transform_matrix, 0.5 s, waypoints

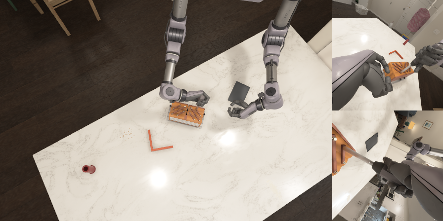R 493 -24 252, 59 76 -27, -80 59 -9, 0, tips 65 96 78, 20 33 77, 5 29 64, -10 28 59, -27 39 71. L 443 101 204, -36 -81 -47, -93 27 25, 1, tips 16 -35 108, 22 -58 109, 5 -44 74, -11 -40 66, -27 -38 59. Base. Camera 864 -172 1358, -28 -5 -96, -16 99 0
right matrix: -0.095 -0.802 0.590 0.493 -0.271 0.591 0.760 -0.024 -0.958 -0.087 -0.273 0.252; gripper: 0.000; thumb: 0.065 0.096 0.078; index: 0.020 0.033 0.077; middle: 0.005 0.029 0.064; ring: -0.010 0.028 0.059; little: -0.027 0.039 0.071
left matrix: 0.072 -0.929 -0.363 0.443 -0.523 0.274 -0.807 0.101 0.849 0.248 -0.466 0.204; gripper: 0.001; thumb: 0.016 -0.035 0.108; index: 0.022 -0.058 0.109; middle: 0.005 -0.044 0.074; ring: -0.011 -0.040 0.066; little: -0.027 -0.038 0.059
base: 0.000 0.000 0.000

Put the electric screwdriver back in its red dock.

right matrix: -0.082 -0.823 0.562 0.491 -0.274 0.561 0.782 -0.024 -0.958 -0.089 -0.271 0.274; thumb: 0.065 0.095 0.080; index: 0.020 0.033 0.071; middle: 0.005 0.031 0.059; ring: -0.010 0.029 0.056; little: -0.027 0.040 0.069
left thumb: 0.016 -0.036 0.108; little: -0.027 -0.037 0.058
